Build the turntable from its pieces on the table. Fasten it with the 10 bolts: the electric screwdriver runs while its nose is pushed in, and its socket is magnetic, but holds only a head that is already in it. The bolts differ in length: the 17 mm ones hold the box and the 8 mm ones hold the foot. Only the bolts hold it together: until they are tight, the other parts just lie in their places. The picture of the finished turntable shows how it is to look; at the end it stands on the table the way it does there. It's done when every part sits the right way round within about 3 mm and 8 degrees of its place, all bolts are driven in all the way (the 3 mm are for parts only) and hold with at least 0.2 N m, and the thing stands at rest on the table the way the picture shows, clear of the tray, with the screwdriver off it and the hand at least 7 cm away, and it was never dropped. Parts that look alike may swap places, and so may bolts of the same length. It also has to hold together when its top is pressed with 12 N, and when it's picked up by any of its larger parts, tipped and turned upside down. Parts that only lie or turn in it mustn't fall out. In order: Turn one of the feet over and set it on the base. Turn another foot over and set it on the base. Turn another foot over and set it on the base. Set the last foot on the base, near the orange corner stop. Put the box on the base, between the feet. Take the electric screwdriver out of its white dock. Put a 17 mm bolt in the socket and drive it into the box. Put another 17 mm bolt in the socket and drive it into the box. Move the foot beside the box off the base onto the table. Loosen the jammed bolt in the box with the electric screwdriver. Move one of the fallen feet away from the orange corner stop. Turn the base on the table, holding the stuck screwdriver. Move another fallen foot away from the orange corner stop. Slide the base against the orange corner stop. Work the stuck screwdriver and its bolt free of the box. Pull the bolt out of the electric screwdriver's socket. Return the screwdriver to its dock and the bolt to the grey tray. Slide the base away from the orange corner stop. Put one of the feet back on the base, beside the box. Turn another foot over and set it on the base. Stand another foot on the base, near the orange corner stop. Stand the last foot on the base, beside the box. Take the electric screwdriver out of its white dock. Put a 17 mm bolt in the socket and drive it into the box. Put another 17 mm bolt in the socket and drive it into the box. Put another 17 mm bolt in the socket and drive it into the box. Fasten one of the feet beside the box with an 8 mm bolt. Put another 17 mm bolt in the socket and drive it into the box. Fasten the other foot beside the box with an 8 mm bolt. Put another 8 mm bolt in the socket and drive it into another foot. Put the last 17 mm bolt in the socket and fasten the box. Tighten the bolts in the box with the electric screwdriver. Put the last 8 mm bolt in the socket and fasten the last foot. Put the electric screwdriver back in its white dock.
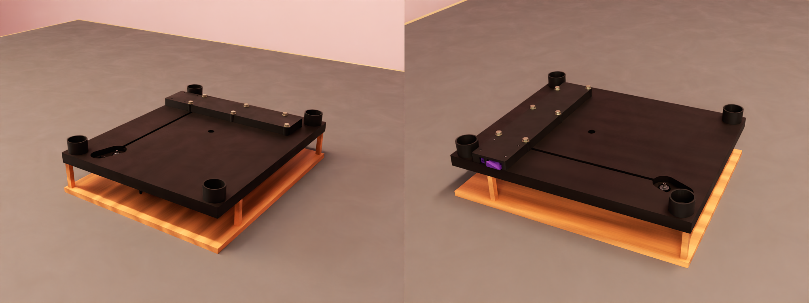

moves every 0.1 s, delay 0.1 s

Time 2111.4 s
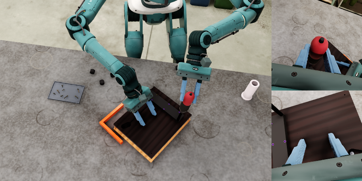C557 R515753378541580456428498430056e442704456 L548709370481561423402492518034e613685462

hold
hold
hold
hold
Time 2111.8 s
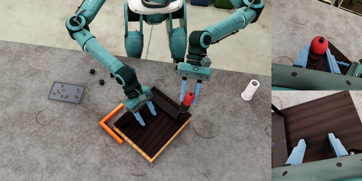C557 R515753378541580456428498430056e442704456 L548709370481562423402492518034e613685462

hold
hold
hold
hold
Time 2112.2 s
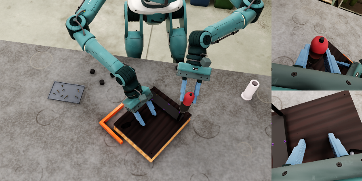C557 R515753378541580456428498430056e442704456 L548709371481561423402493518034e613685462

hold
hold
hold
hold
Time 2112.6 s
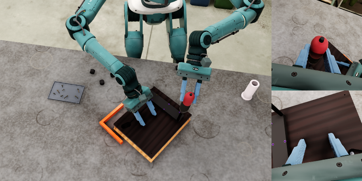C557 R515753378541580456428498430056e442704456 L548709370481561423402492518034e613685462

hold
hold
hold
hold
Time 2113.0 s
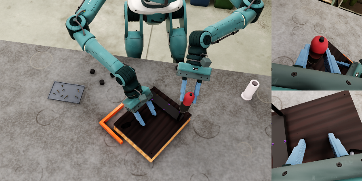C557 R515753378541580456428498430056e442704456 L548709370481562424402492518034e613685462

hold
hold
hold
hold
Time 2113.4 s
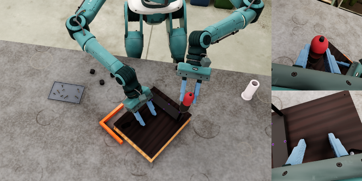C557 R515753378541580456428498430056e442704456 L548709370481561423402492518034e613685462

hold
hold
hold
hold
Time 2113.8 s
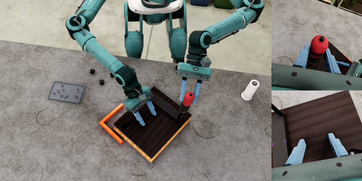C557 R515753378541580456428498430056e442704456 L548709370481561423402492518034e613685462

L500503498500500499500
L500502498
L500502499501500498500
L499502499
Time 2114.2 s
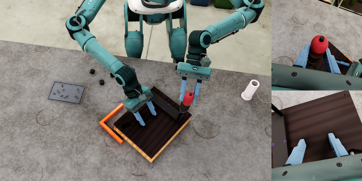C557 R515753378541580456428498430056e442704456 L548709371481562424402493518034e613684462

hold
L500503498500499498516
hold
hold
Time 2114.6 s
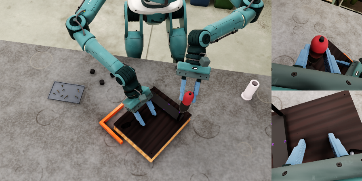C557 R515753378541580456428498430056e442704456 L548709371483563424402495517040e613684462

L499501498
hold
hold
L499501497
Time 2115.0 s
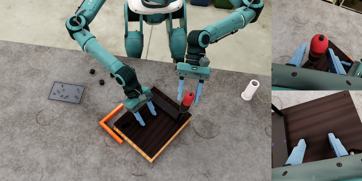C557 R515753378541580456428498430056e442704456 L548709371483562424402495517050e613684462

L498503491
L496505484
L496506482
L497504483
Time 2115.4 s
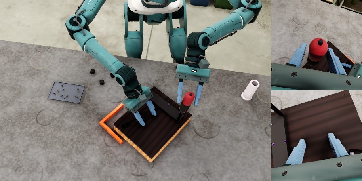C557 R515753378541580456428498430056e442704456 L547710367483562424402495518050e608685461

L499503489
hold
hold
L500502498500500500460
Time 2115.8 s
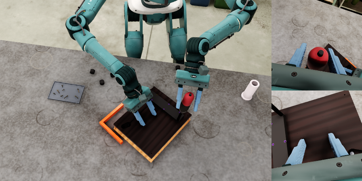C557 R515753378541580456428498430056e442704456 L546710364483562424402495518050e606685460

hold
hold
hold
hold
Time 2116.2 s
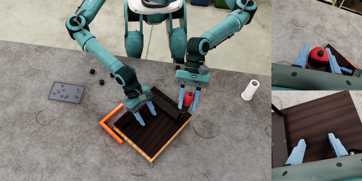C557 R515753378541580456428498430056e442704456 L546710364483562424402494518035e606685460

hold
hold
hold
hold
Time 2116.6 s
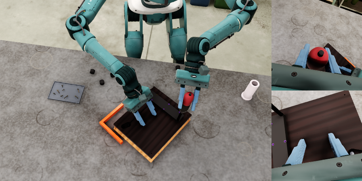C557 R515753378541580456428498430056e442704456 L546710364482563424402493518034e606685460

hold
hold
hold
hold
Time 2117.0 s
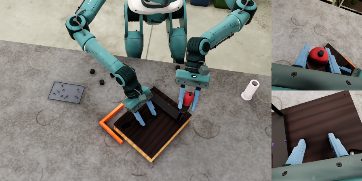C557 R515753378541580456428498430056e442704456 L546710364482563424402493518035e606685460

hold
hold
hold
hold
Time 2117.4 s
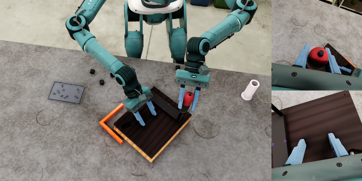C557 R515753378541580456428498430056e442704456 L546710364482563424402493518035e606685460

hold
hold
hold
hold
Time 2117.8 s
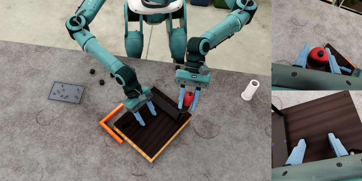C557 R515753378541580456428498430056e442704456 L546711364482563424402493517035e606685460

hold
hold
hold
hold
